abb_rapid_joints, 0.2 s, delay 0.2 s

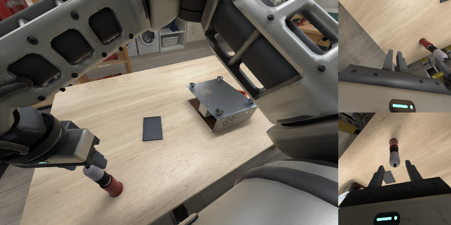R joints 119 -4 -102 106 -71 75 -51, 297 77 221, 13 -6 -99, 42 91 0, 58. L joints 103 46 -88 98 -79 100 4, 450 211 271, 0 0 -100, -75 -66 0, 12. Torso joints 383. Base. Head -27 45. Camera 112 -38 499, 63 -33 -71, -46 -89 0
T_ROB_R: MoveAbsJ [118.9,-3.9,-101.8,105.8,-70.8,75.4,-51.0], vmax, fine, tool0;
T_ROB_R: g_MoveTo 58.0;
T_ROB_L: MoveAbsJ [103.1,46.4,-88.5,98.3,-79.3,99.7,4.3], vmax, fine, tool0;
T_ROB_L: g_MoveTo 11.7;
Set_torso [383.4];
Set_base [0.0,0.0,0.0];
Set_head [-27.4,45.1];

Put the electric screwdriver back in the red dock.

T_ROB_R: MoveAbsJ [121.6,-2.8,-97.6,103.8,-66.9,79.9,-53.1], vmax, fine, tool0;
Set_base [-0.1,0.0,0.0];
